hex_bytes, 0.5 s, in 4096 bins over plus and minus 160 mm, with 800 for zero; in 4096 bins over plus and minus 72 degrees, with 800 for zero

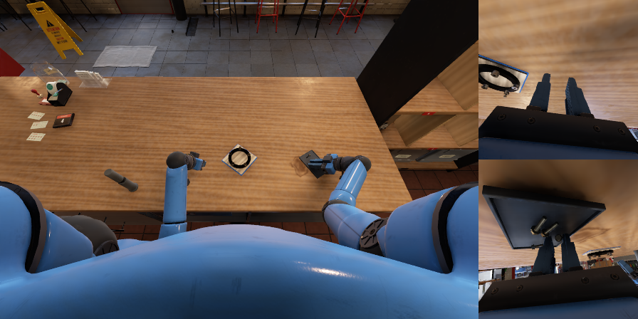R 389 824 412, -60 71 37, -52 0 -85, 16. L -194 770 391, 16 89 43, -94 0 35, 28. Base. Head 0 62. Camera 846, 0 88 47, 100 0 0

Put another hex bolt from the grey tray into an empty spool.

8048097FA8067FC804FFF800800800800800800B2C800800800800800
